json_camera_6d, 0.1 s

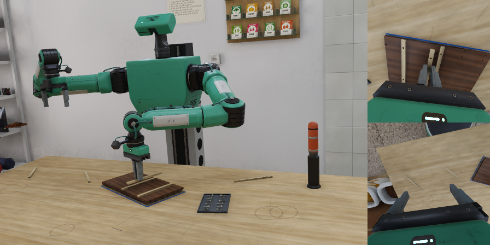R -569 -82 1756, 8 98 19, 90 1 -43, 110. L -167 200 1461, 8 98 19, -64 -10 77, 9. Base. Camera 528, -8 -98 -19
{"right": {"position": [-0.569, -0.082, 1.756], "rotation": [0.424, -0.207, 0.881, 0.902, 0.013, -0.431], "gripper": 0.110}, "left": {"position": [-0.167, 0.200, 1.461], "rotation": [-0.768, 0.180, -0.614, -0.635, -0.098, 0.766], "gripper": 0.009}, "base": [0.000, 0.000, 0.000]}

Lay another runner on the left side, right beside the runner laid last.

{"right": {"position": [-0.569, -0.081, 1.756], "rotation": [0.424, -0.207, 0.881, 0.902, 0.014, -0.431], "gripper": 0.110}, "left": {"position": [-0.182, 0.210, 1.468], "rotation": [-0.761, 0.181, -0.623, -0.645, -0.100, 0.758], "gripper": 0.000}, "base": [0.000, 0.000, 0.000]}
